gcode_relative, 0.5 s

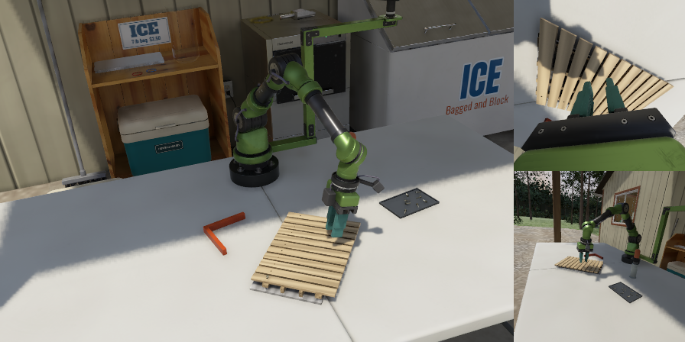R 486 83 837, 0 -21 -98, 100 0 0, 26. Camera 1477 -346 1622, -85 20 -49, 27 96 -8

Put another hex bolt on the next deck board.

G91 G1 X-38.5 Y107.4 Z-9.3 A3.4 B0.1 C19.6 S26.1
